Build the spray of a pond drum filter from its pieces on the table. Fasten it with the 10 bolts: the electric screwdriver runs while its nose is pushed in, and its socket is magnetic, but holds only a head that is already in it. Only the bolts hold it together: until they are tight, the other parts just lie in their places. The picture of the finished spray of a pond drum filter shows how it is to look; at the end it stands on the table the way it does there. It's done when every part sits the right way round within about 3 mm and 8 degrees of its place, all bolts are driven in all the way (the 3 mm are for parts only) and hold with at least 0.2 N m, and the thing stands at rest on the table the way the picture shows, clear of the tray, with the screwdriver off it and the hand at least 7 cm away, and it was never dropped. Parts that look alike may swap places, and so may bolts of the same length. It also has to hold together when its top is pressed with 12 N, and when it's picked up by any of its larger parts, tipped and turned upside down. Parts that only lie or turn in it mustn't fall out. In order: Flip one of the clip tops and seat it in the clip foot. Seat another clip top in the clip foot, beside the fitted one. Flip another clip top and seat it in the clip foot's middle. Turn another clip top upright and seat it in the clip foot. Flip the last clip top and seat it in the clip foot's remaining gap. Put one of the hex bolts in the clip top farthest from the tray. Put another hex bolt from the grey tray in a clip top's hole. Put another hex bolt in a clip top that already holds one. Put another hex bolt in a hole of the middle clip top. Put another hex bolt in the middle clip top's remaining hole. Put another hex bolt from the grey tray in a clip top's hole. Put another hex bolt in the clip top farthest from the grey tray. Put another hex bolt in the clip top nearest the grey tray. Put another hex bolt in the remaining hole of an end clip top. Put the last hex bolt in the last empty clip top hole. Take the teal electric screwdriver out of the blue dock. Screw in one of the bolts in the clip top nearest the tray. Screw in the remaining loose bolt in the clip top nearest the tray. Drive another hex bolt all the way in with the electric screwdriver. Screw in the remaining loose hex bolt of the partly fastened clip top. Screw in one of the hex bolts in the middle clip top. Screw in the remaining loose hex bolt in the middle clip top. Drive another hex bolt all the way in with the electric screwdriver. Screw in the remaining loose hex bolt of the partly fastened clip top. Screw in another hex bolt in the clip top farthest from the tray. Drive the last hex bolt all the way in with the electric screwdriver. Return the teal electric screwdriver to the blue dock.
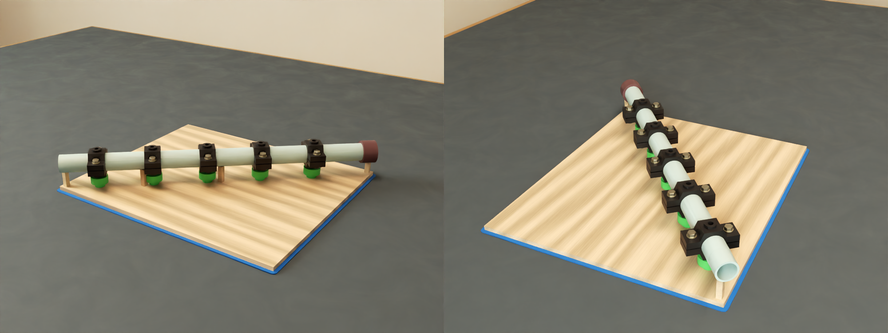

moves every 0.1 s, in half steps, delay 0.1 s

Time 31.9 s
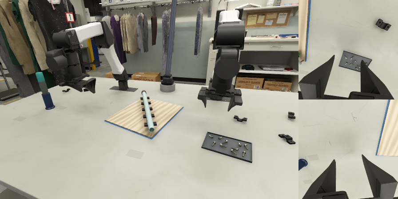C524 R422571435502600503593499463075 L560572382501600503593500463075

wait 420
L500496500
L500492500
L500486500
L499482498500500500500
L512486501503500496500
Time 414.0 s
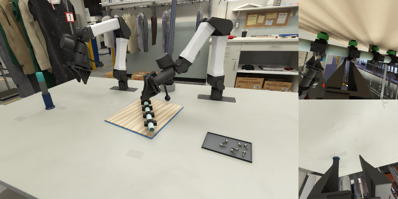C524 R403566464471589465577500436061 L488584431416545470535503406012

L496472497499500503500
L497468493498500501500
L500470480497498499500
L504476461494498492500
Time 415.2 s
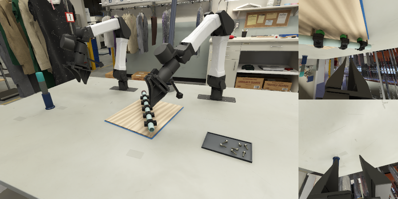C524 R403566464471589465577500436061 L502577395438566458541481411012

L582498411506496471500
L590506418511496471500
L593514425515496471504
L600520435520496471500
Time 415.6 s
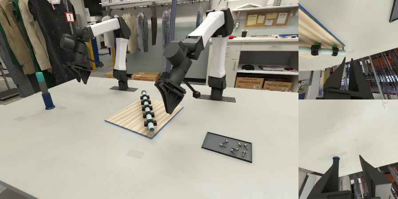C524 R403566464471589465577500436061 L518577378454579460539477411016

L603524443522498472500
L606524453527498477500
L609524460528498480500
L606520468528498485503
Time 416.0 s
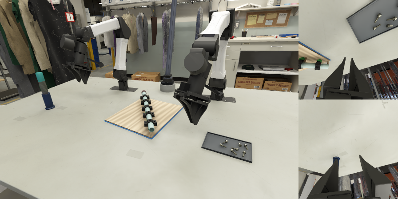C524 R403566464471589465577500436061 L539581368471592473538485409016

L600518477527498487500
L587518483524498491494
L573524490522500494500
L552528493516500497500
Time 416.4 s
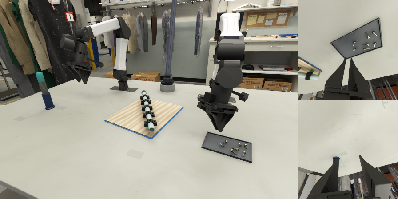C524 R403566464471589465577500436061 L558585364479597489539498408013

L531532496511500499500
L515530499
L504524500502500499500
L501518502
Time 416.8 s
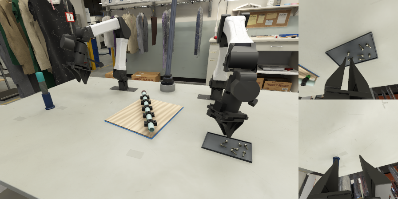C524 R403566464471589465577500436061 L563590363480598494539503408013

L503514501
L504512503
hold
hold
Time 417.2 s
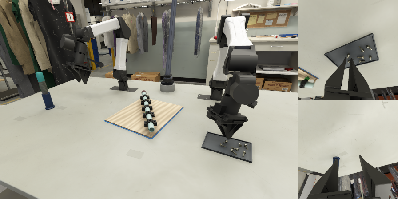C524 R403566464471589465577500436061 L564591363480598494539503408013

hold
hold
L500506500
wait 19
L500506500
L500512500501498502500
L500518500501496502500
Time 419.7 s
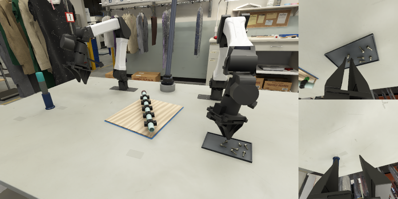C524 R403566464471589465577500436061 L564592363480598494539503408013

L498522501
L500522500
L501518502
L501516502
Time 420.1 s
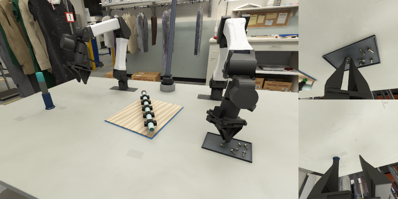C524 R403566464471589465577500436061 L563595363480598494540503408013

hold
hold
hold
L501506502502498499487
hold
